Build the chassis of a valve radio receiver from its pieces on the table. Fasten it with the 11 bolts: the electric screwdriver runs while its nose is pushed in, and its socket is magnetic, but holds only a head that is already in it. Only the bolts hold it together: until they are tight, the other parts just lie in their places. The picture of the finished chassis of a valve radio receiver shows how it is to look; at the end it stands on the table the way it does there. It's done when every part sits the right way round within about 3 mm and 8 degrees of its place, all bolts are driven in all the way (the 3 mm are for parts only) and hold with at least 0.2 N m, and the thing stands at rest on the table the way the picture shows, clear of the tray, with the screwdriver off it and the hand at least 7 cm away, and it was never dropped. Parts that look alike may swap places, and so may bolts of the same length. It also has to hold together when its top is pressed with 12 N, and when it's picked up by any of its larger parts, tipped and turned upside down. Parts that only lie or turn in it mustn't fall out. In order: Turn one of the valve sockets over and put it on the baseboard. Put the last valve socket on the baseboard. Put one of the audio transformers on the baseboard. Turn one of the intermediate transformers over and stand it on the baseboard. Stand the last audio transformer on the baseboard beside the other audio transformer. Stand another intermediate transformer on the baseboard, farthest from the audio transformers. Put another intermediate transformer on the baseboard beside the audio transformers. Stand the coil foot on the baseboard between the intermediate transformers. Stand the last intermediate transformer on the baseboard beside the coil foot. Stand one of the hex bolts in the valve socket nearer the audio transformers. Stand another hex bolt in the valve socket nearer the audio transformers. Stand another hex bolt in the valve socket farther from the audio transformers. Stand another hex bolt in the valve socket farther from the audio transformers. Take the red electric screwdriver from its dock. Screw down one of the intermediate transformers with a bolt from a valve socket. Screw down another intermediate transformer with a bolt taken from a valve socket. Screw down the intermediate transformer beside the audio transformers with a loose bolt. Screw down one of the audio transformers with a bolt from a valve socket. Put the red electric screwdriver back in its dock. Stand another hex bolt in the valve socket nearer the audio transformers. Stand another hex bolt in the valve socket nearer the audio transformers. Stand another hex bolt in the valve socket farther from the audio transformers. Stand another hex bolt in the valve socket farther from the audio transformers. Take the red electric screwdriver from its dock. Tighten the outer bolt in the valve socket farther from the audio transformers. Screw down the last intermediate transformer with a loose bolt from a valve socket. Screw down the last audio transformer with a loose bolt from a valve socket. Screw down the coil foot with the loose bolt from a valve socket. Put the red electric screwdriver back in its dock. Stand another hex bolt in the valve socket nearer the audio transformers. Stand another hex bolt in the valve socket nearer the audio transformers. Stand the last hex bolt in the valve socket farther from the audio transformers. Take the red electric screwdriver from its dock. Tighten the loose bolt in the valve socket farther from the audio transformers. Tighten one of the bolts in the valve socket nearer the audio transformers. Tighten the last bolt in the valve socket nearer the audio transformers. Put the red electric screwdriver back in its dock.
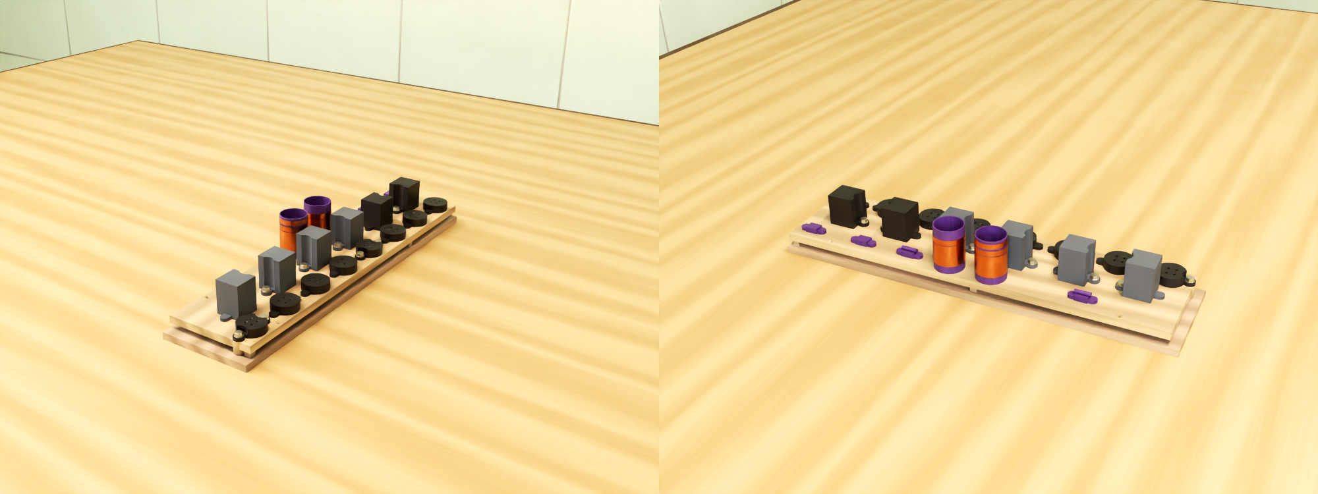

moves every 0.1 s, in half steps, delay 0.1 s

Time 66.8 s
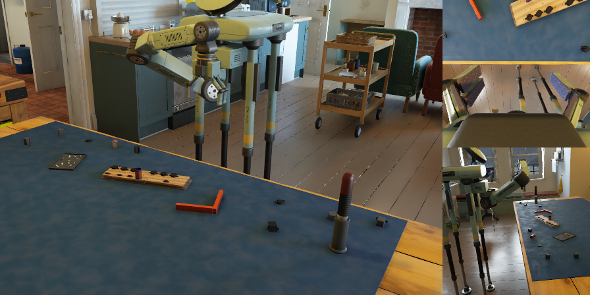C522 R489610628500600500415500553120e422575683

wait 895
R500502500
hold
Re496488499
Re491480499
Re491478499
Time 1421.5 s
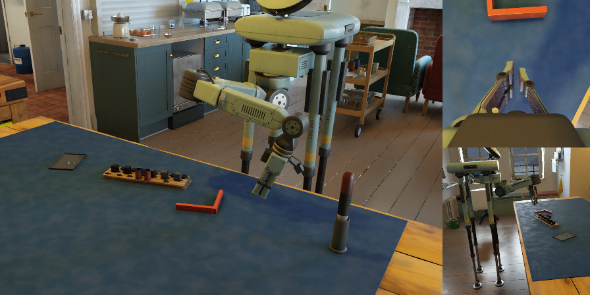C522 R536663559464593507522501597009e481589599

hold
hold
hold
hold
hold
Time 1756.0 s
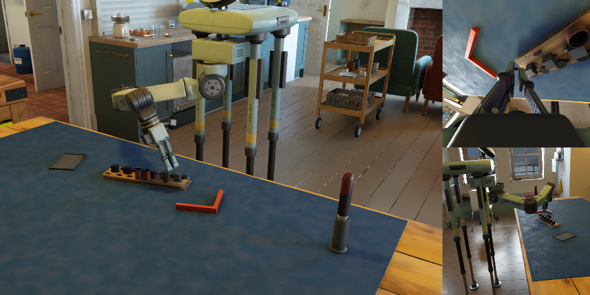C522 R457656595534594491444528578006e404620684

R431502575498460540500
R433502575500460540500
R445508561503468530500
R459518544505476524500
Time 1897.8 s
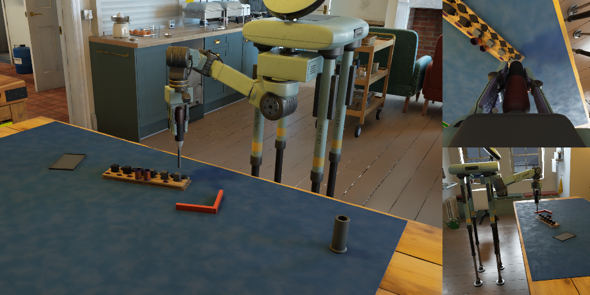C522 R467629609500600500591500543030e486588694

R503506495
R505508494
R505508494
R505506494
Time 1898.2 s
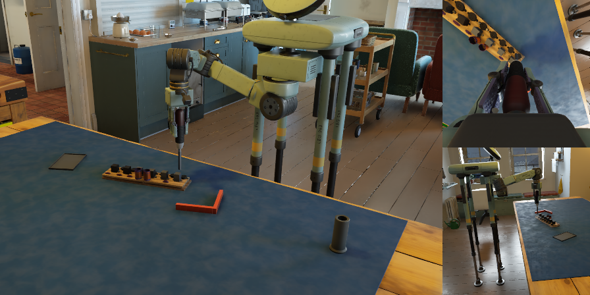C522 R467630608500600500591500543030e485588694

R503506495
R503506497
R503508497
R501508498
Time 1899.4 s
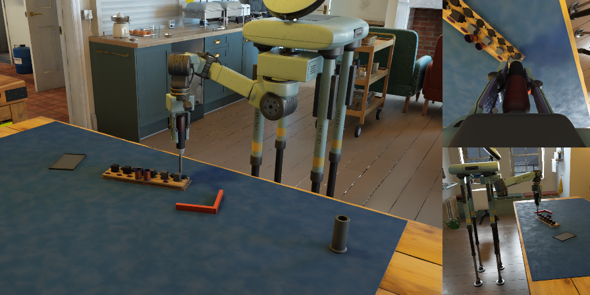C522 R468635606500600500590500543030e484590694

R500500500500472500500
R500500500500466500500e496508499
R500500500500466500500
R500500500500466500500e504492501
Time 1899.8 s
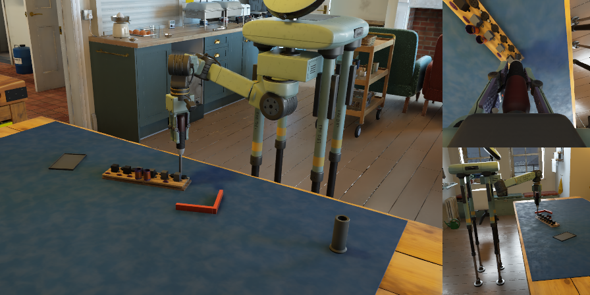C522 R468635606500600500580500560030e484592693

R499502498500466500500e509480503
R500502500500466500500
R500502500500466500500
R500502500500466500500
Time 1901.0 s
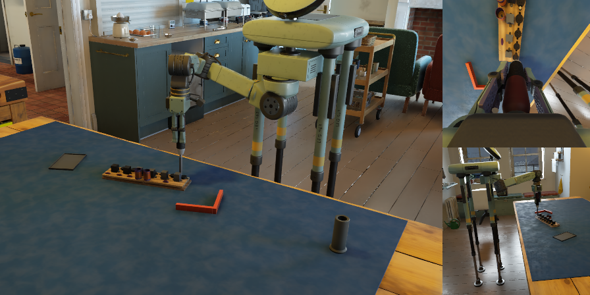C522 R468635607500600500514500599030e484591694

R498502501500466500500e498510501
R498502501499466498500e506496505
R499502502500468500500e511482507
R501502502500480500500
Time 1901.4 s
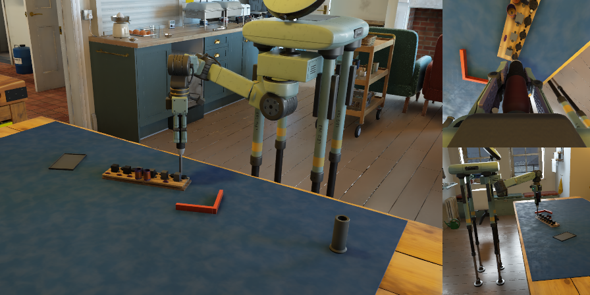C522 R468635607500600500489500599030e484592694

hold
hold
R500502500500500500500
hold
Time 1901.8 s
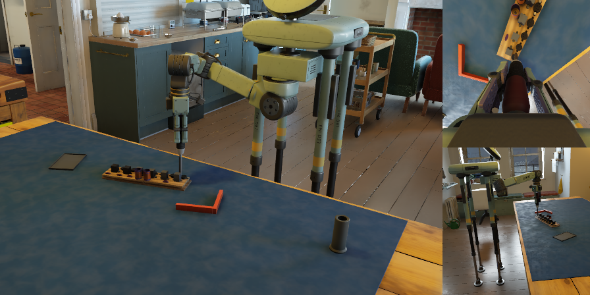C522 R468635607499600500483500598030e484591694

hold
hold
hold
hold
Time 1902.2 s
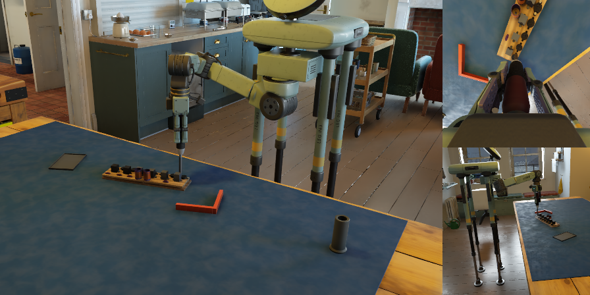C522 R468635607499600500482500598030e484591694

hold
hold
hold
hold
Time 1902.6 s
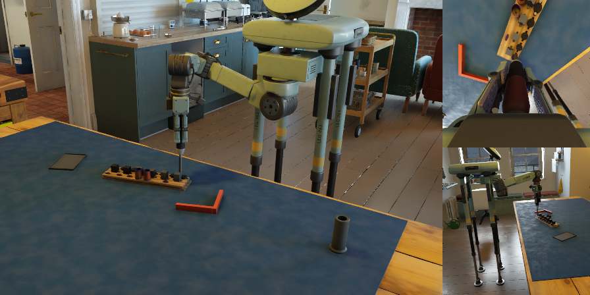C522 R468635607499600500482500598030e484591694

hold
hold
hold
hold
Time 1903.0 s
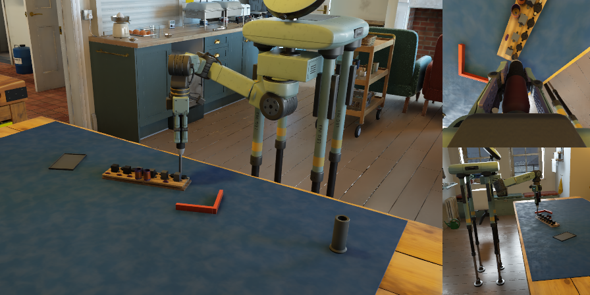C522 R468635607499600500482500598030e484591694

hold
hold
hold
hold
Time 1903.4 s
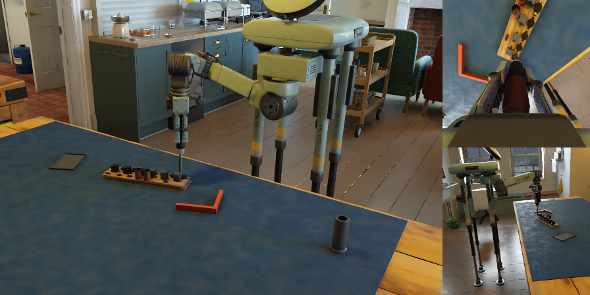C522 R468635607499600500482500598030e484591694

hold
hold
hold
hold
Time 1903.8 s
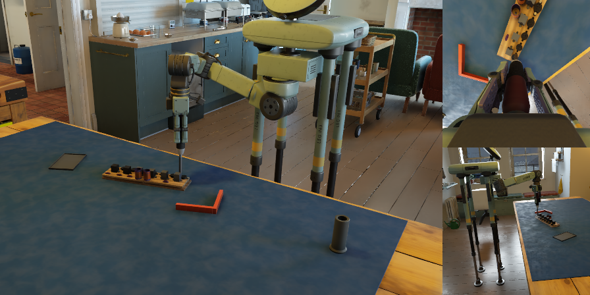C522 R468635607499600500482500598030e484591694

hold
hold
hold
hold
hold
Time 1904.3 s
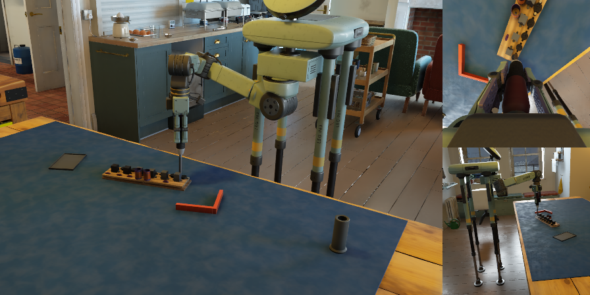C522 R468635607499600500482500598030e484591694

hold
hold
hold
hold
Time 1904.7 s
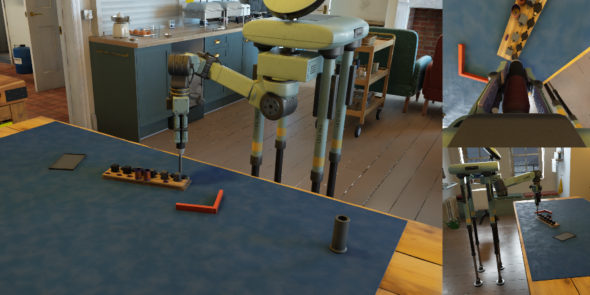C522 R468635607499600500482500598030e484591694

hold
hold
R498500499
R498498499500508500500
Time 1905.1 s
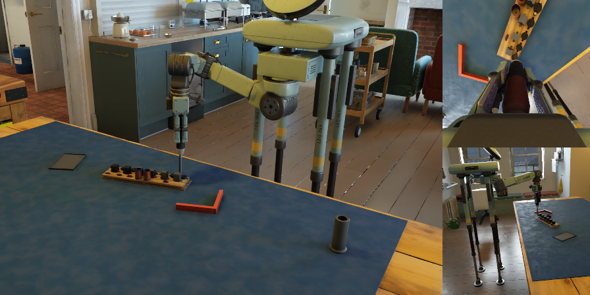C522 R468635607499600500482500598030e484591694

R498500499500520500500
R500500500500530500500
R501498502500536500500e509480503
R501498502500536500500
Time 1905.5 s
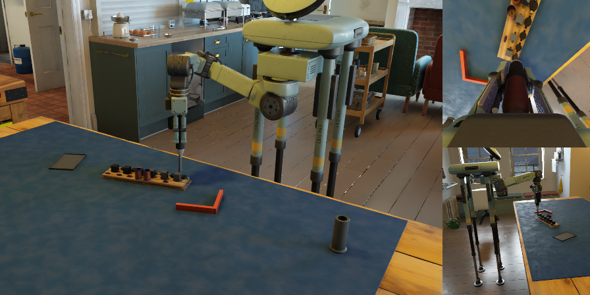C522 R467635607500600500495500600030e485589694

R500498500500534500500
R500498500500534500500
R500498500500536500500
R500500500500534500500
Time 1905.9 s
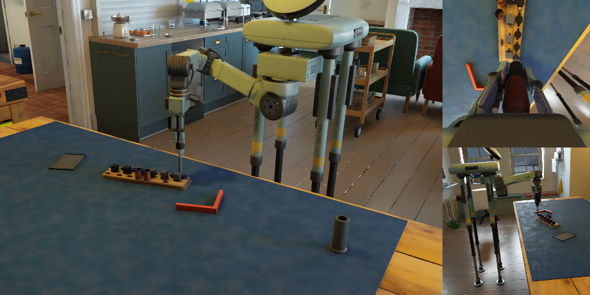C522 R467635607500600500522500598030e486586694

R502500499500532500500
R502500499500534500500
R502498499500534500500
R500498500499534498500e496508499
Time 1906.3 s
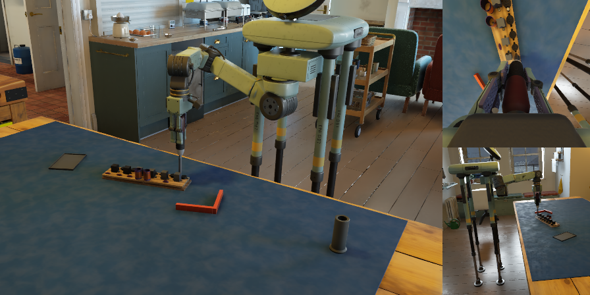C522 R468636607499600500546500589030e488583694

R500498500499534498500e491518499
R500500500499534498500
R502498499500534500500
R502498499500534500500
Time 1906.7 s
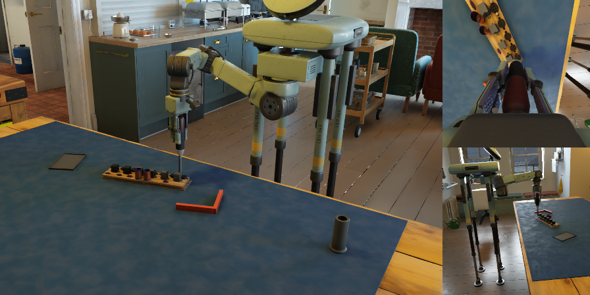C522 R467636607500600500568500573030e487584694

R500498500499534498500e502496499
R500498500499534498500e494514500
R500500500500534500500e492518500
R500500500500528500500
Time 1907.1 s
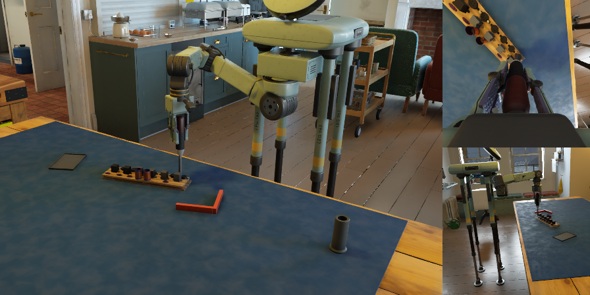C522 R467636607500600500585500553030e488583694

R500500500499514498500
hold
hold
hold
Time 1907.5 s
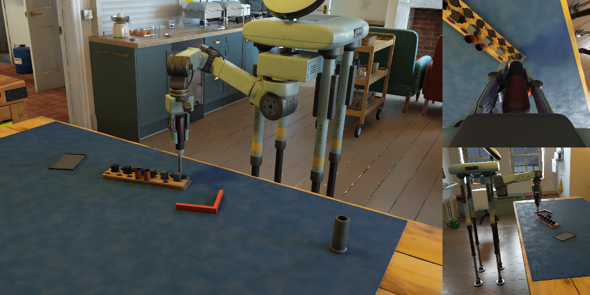C522 R467636607500600500591500542030e487584694

hold
hold
R500502500
R500506500
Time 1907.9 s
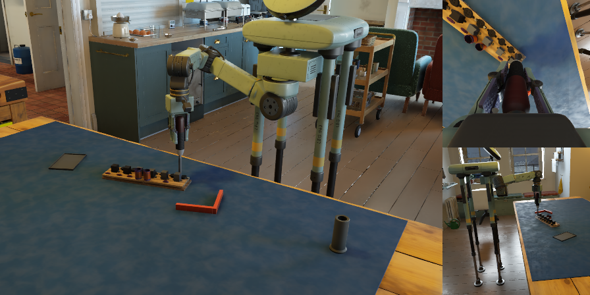C522 R467636606500600500591500542030e487584694

R500512500
R500514500
R500512500
hold
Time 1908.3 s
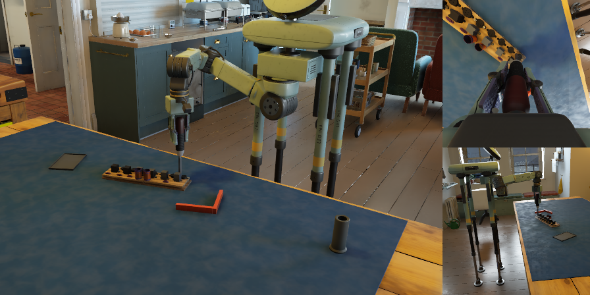C522 R467637607500600500591500542030e487584694

hold
R500510500
hold
hold
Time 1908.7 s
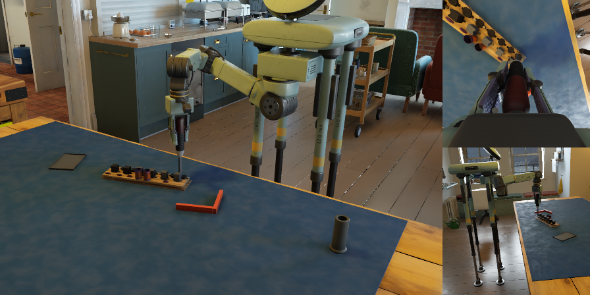C522 R467637607500600500591500542030e487585694

hold
R502510499
hold
hold
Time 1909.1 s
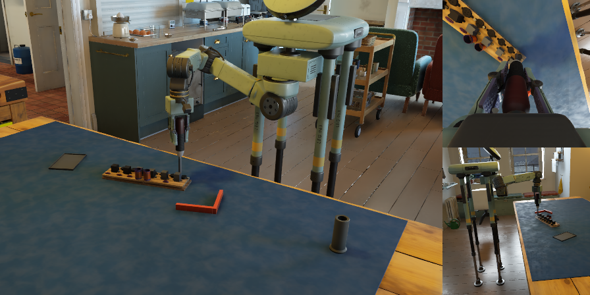C522 R467637607500600500591500542030e487585694

R500510500
hold
R500512500
hold
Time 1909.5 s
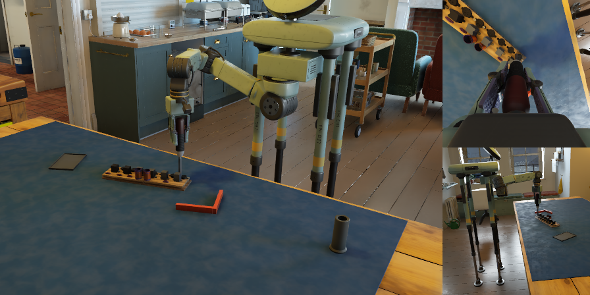C522 R467637607500600500591500542030e487585694

hold
hold
hold
R500512500
